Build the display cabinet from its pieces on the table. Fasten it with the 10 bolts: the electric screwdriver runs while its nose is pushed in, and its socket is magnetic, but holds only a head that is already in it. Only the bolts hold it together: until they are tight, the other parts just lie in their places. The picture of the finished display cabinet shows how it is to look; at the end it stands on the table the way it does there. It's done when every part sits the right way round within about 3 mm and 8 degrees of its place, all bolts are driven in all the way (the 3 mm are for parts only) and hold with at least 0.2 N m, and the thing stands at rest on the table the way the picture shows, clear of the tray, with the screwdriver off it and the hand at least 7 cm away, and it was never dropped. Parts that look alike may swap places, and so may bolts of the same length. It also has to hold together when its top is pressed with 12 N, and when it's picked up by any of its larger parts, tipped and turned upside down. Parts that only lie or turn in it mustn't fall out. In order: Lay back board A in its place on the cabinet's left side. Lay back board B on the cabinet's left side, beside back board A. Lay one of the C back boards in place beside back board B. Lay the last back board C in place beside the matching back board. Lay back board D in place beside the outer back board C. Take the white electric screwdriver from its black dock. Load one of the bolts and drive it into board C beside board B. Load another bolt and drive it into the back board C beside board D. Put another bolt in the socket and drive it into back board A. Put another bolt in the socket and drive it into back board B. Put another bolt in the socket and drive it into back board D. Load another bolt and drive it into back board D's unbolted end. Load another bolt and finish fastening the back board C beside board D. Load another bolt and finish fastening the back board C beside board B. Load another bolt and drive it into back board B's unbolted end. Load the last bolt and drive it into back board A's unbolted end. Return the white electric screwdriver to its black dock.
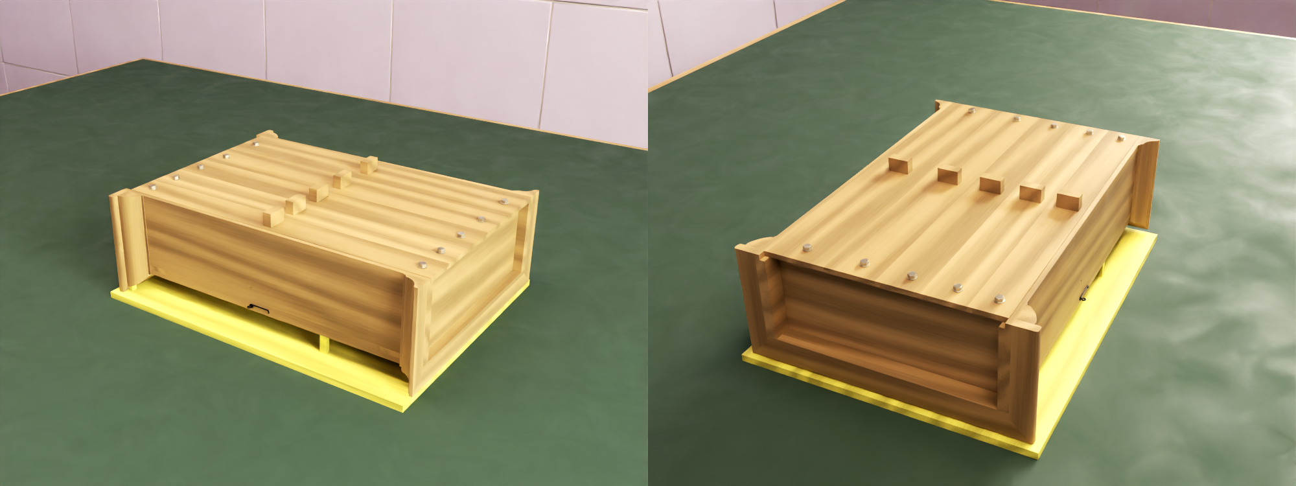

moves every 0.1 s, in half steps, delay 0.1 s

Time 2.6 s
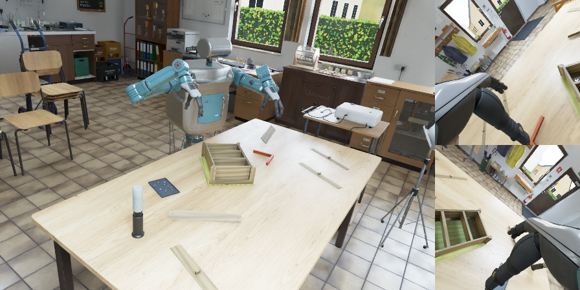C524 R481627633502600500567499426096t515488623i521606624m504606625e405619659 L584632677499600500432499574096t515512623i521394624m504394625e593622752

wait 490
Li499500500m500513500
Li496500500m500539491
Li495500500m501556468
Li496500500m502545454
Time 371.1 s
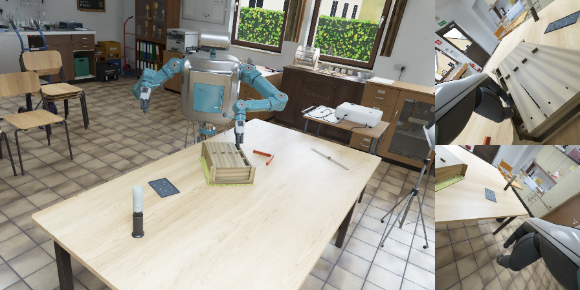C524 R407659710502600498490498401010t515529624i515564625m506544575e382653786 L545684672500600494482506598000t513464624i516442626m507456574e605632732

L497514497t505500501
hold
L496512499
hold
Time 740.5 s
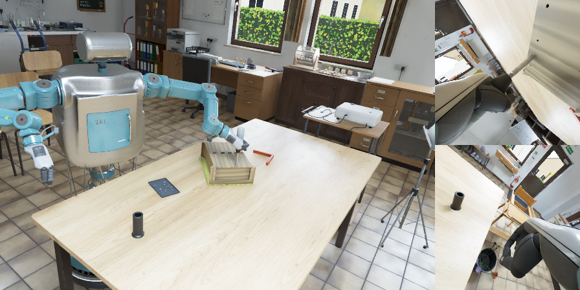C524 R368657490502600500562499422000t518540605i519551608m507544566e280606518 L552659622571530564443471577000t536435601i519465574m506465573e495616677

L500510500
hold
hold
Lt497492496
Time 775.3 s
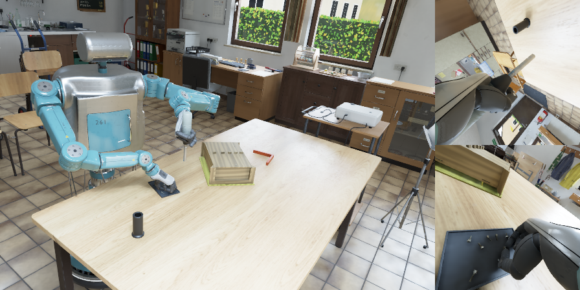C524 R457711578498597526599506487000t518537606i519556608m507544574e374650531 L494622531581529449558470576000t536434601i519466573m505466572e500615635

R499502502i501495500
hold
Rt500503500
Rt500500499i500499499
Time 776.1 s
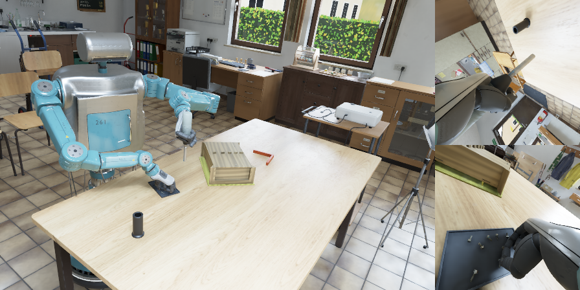C524 R457712578498597526599506487000t518539606i519552607m507544571e374650531 L494622531581529449558470576000t536434601i519466573m505466572e500615635

R499492497m500500497
R499484497m500500497
R500478500m500500497
R500480500
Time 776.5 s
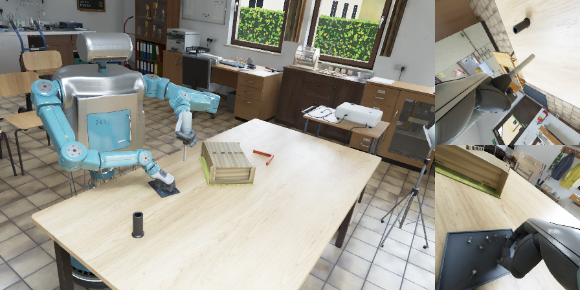C524 R457709578498597526599506487000t518539606i519552608m507544568e374649530 L494622531581529449558470576000t536434601i519466573m505466572e500615635

R500488500
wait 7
Lm502493477
hold
hold
Lt498494497m501493477
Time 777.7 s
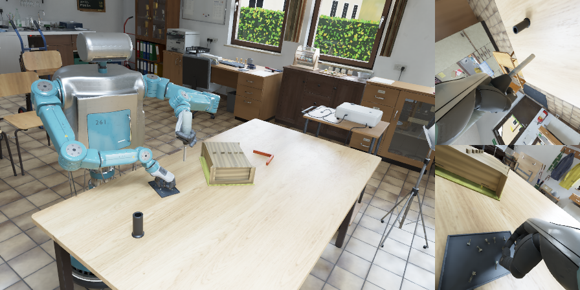C524 R457707578498597526599506487000t518539606i519552608m507544566e374649530 L494622531581529449558470576000t537435602i519466573m506466572e500615635

hold
hold
Lt498493496
hold
Rt500502499
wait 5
Lt497493496
Lm500493477
Ri501497498
hold
hold
Lm501493477
hold
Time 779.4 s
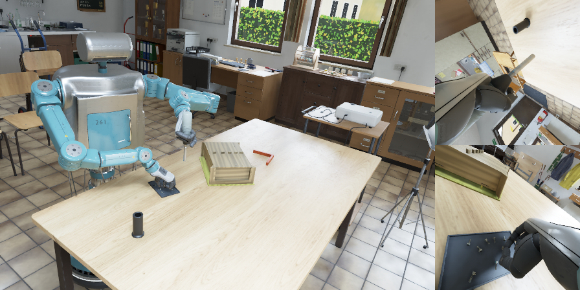C524 R457707578498597526599506487000t518539606i520552608m507544566e374649530 L494622531581529449558470576000t537434601i519466573m505466572e500615635

hold
Lt497493495
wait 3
R501498498501500498500
R508494494506504496500 L500496500
R518488491513508492500 L501496498502504501500
R525484489520512485500 L499496497502508501500t497494497
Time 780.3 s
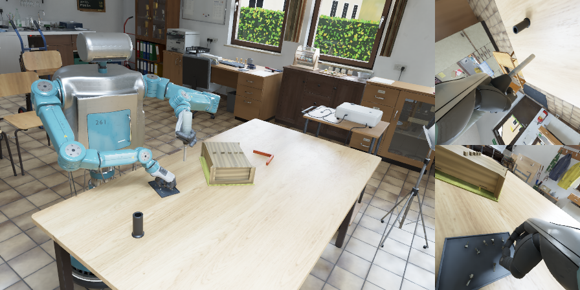C524 R459706577502595530599503485000t518539606i520552608m507544566e373649529 L494622531581529448559470575000t537434601i519466573m505466572e500614635

R532482487525514483500 L497498497499510502500
R535480484527516482500 L495500496499512502500
R534476480527516482500 L497502497502516501500
R533474477526514483500 L497500497502518501500
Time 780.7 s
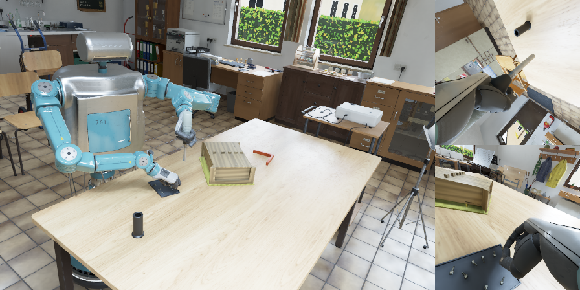C524 R467701574518587547596494473000t518539606i520552608m507544566e369652529 L493622530575529441566470569000t536435602i519466573m505466572e500614638

R531470476526512483500 L495496496499520502500
R527470475529512482500 L493498496499522502500
R525470475529512482500e493496489 L492498498502524501500
R523466476530510485500 L493498496502524501500
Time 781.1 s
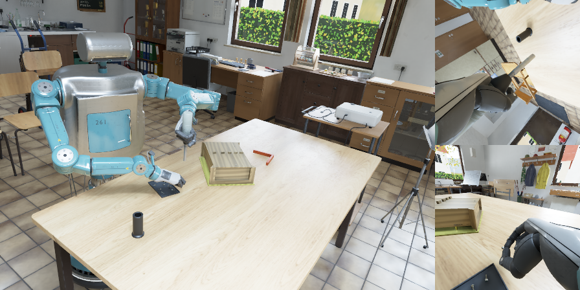C524 R474694569533572561592489463000t518539606i520552608m507544566e367653528 L491622529565529430576470558000t536435602i519466573m505466572e501613641

R520462477530508485500 L494498494501524503500
R518462477530508485500 L491500495501524503500
R517462474530506485500e505480485 L489500496500524500500i502492477
R515464473529506488500 L490498497500522500500
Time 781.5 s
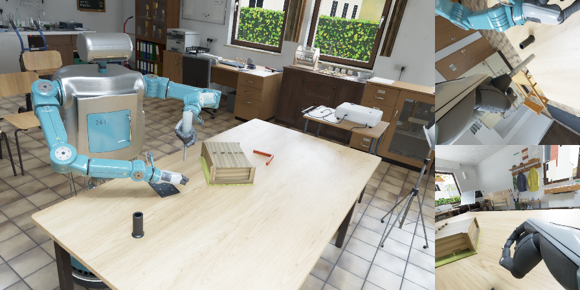C524 R479685565544552573589488456000t518539606i520552608m507544566e368649524 L489622527551529419585470543000t536435602i519466573m505466572e501611643

R515466473527506490500t501502499 L493498496502518501500
R511466474527504488500 L492500498502516501500
R507464473530502487500 L492500498502516501500
R504462468532502487500 L494498500502514501500
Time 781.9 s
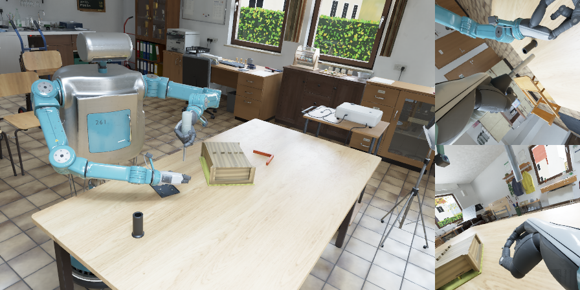C524 R481676559550532581586491450000t518539606i520551608m507544566e366655530 L487622526541529413590470532000t536435602i520466573m505466572e501611643

R503460465532500487500t500502499 L494498500502512501500t498493496
R502462463532500485500 L496498499502510501500e500496500
R501460465532498485500 L498498499500508500500
R500460466533498488500 L498498499
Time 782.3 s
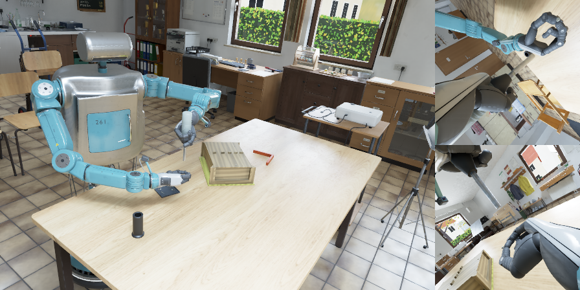C524 R482667551551507585586494449000t518539606i520551608m507544566e368659537 L486622526534529410592470525000t537435602i520466573m505466572e501611643

R499458464533498488500i500497498e516494503
R497462465529496488500
R495468469524496491500e513486492 L500498500502500501500m502493478
R496480480517496493500 L499498502
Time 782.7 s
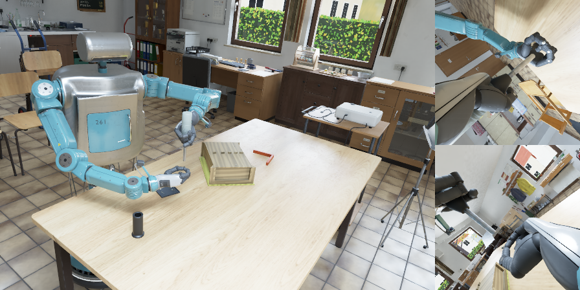C524 R481658543549484586587498450000t518539606i519551608m507544566e371657536 L486622525533529410592470525000t537435602i520466573m506466572e501611643

R499492491508498496500
R501496498
Li501492477
Lm501493478
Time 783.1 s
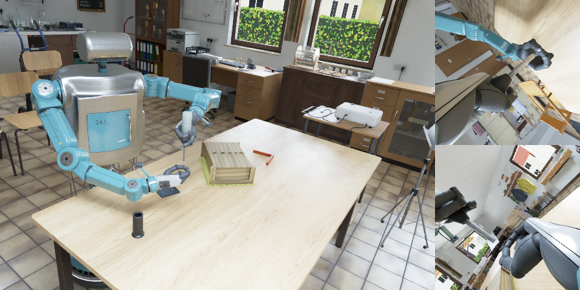C524 R481656542548480586587498451000t518539606i519551608m507544566e372656536 L486622526533529410592470525000t537435602i520466573m506466572e501611643

hold
hold
hold
hold
hold
hold
hold
Lt497493496m500493478
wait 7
Lm501493478
hold
hold
Lt497493496
hold
hold
hold
hold
hold
hold
Lm502492478
hold
hold
hold
hold
hold
hold
Lm501492478
hold
hold
hold
hold
hold
L500506500502498501500
L501516503502496501500
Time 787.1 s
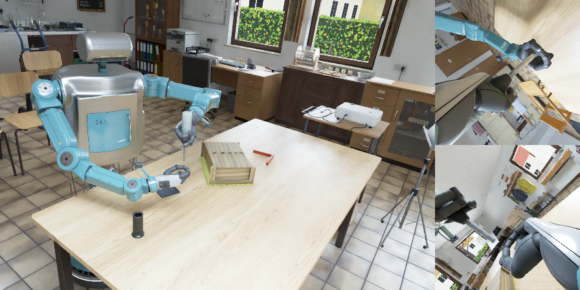C524 R481656542548480586587498451000t518539606i519551608m507544566e372656536 L486623526534529410592470525000t537435602i519466573m506466572e501611643

L501522503
L499520502
L500512500
L500504500502498501500m500492479
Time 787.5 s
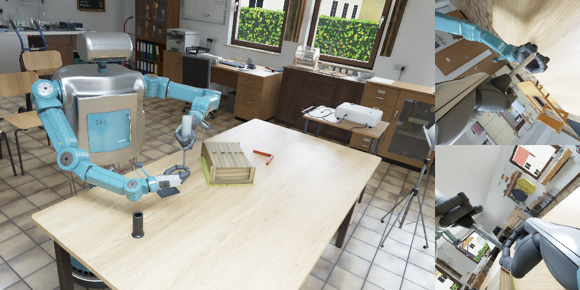C524 R481656542548480586587498451000t518539606i519551608m507544566e372656536 L486627526535529411592470526000t537435602i519466573m506466572e501613644

L502502501502496501500
hold
L499500502502496501500
L499500502
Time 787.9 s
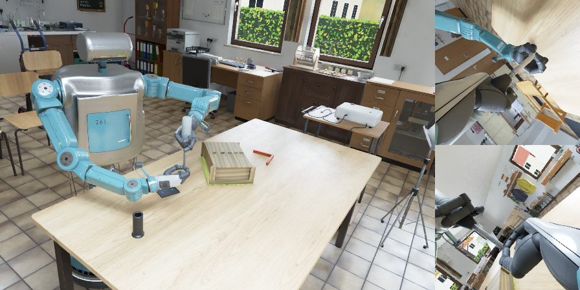C524 R481656542548480586587498451000t518539606i519551608m507544566e372656536 L486627526537529412591470529000t537435602i519466573m505466572e501613644

Rt500502499 L500500500500496500500
L502500501
L502500501500498500500
L502498501502498501500m501492479
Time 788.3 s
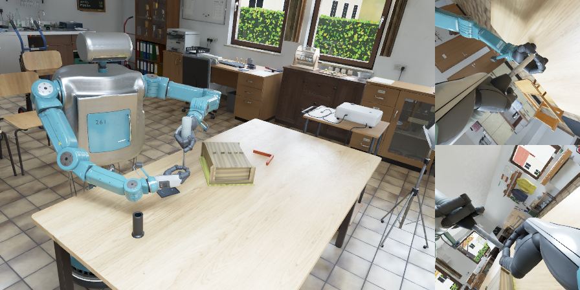C524 R481656542548480586587498451000t518539606i519551608m507544566e372656536 L487627526539529413590470531000t537435602i519466573m505466572e501613644

L500496500502498501500
L500490500
L499482502
L499476502
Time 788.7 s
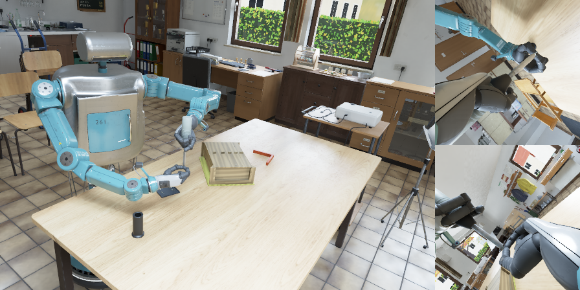C524 R481656542548480586587498451000t518539606i519551608m507544566e372656536 L487626526540529413590470531000t537435602i519466573m505466572e501612644

L500480500
L500484500
L500490500
hold
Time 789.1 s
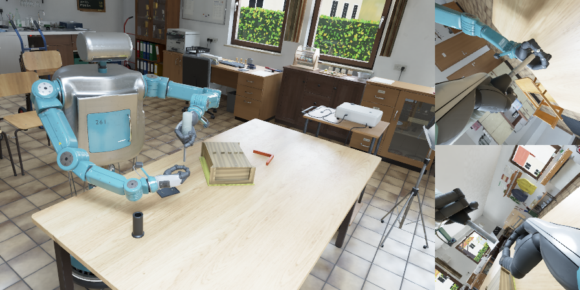C524 R481656542548480586587498451000t518539606i519551608m507544566e372656536 L487622526540529413590470531000t537435602i519466573m505466572e501611644

Lm502492479
L500498500
hold
hold
hold
hold
Li502492478m501492479
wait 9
Lm500492479
Li501492478
hold
hold
hold
hold
hold
hold
Lm501492479
hold
hold
hold
hold
hold
hold
hold
hold
Lm502492479
hold
hold
hold
hold
hold
Lm501492479
hold
hold
L497504501
L497514501500504500500
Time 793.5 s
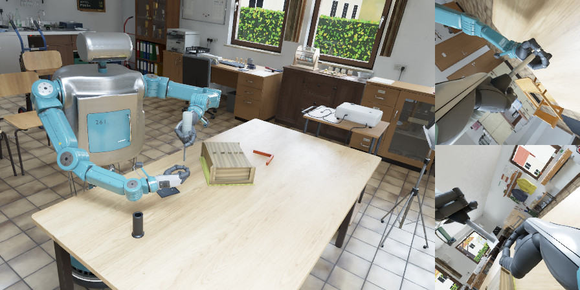C524 R481656542548480586587498451000t518539606i519551608m507544566e372656536 L487622526540529413590470531000t537435602i519466573m506466572e501611644

L497520501500508500500
L499518502502506501500
L499512502
L500506500502498501500
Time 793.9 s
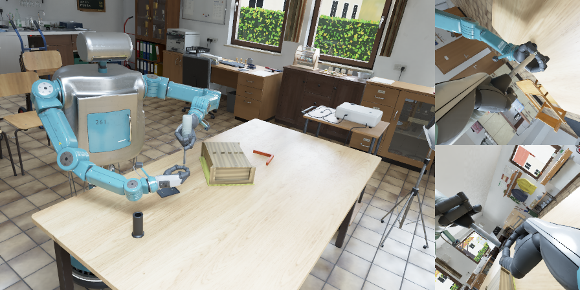C524 R481656542548480586587498451000t518539606i519551608m507544566e372656536 L487626526537529411591470528000t537435602i519466573m506466572e501613644

L502504501502496501500
L500502500502496501500
L500500500502496501500
hold
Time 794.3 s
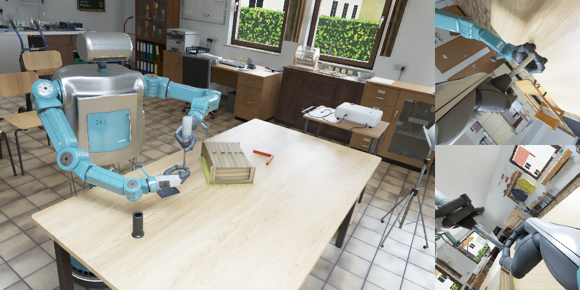C524 R481656542548480586587498451000t518539606i519551608m507544566e372656536 L487627526539529413591470530000t537435602i519466573m506466572e501613644

L499500502500496500500i502492477m500492479
L499500502500496500500e501492503
hold
L500500500502498501500
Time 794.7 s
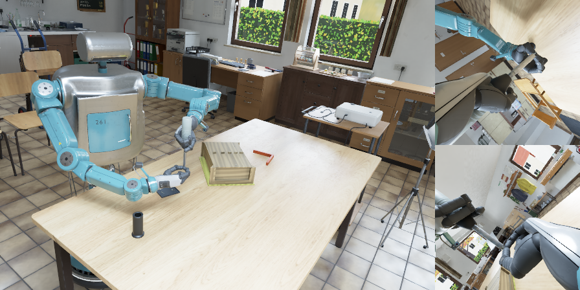C524 R481656542548480586587498451000t518539606i519551608m507544566e372656536 L487627526541529413590470532000t537435602i520466573m505466572e501612644

L500498500
L498492499500498500500
L498486499m501492479
L498480499
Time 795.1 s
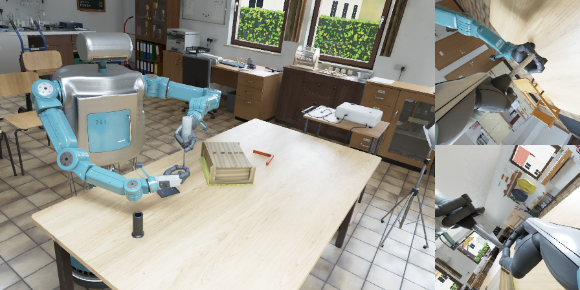C524 R481656542548480586587498451000t518539606i519551608m507544566e372656536 L487627526542529414589470534000t537435602i520466573m505466572e501611644

L500478500
L500478500
L500484500
hold
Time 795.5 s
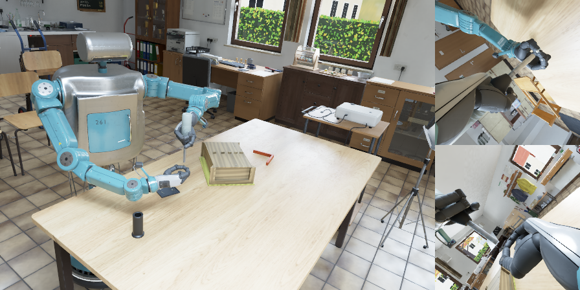C524 R481656542548480586587498451000t518539606i519551608m507544566e372656536 L487623526542529414589470534000t537435602i520466573m505466572e501610644

hold
hold
hold
hold
hold
hold
hold
Lm502492479
hold
hold
hold
Lm501492479
hold
Li501491478
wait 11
Lm500492479
hold
hold
hold
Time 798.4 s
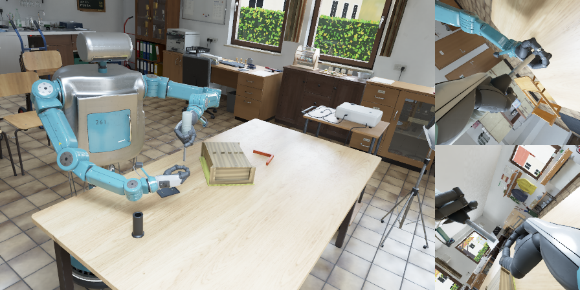C524 R481656542548480586587498451000t518539606i519551608m507544566e372656536 L487622526542529414589470534000t537435602i519466573m505466572e501610644

hold
Lm501492479
Li502492478
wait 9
L499506502502502501500
L497516501502506501500m502492479
L497520501502506501500
L497518501502504501500
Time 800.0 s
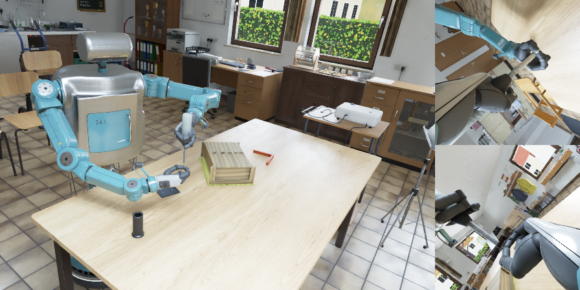C524 R481656542548480586587498451000t518539606i519551608m507544566e372656536 L487625526540529413590470531000t537435602i520466573m506466572e501611644

L497512501
L499506502
L501502503500496500500
hold
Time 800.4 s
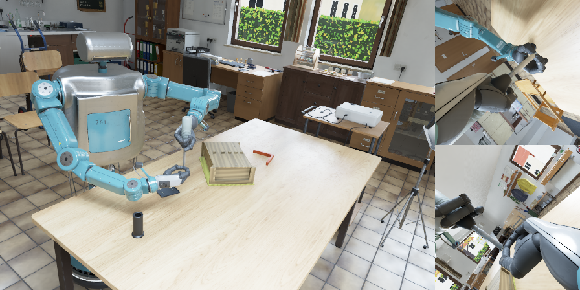C524 R481656542548480586587498451000t518539606i519551608m507544566e372656536 L487627526540529413590470531000t537435602i520466573m506466572e501612644

L499500502502496501500m501492479
L499502502502496501500
L499502502502496501500
hold
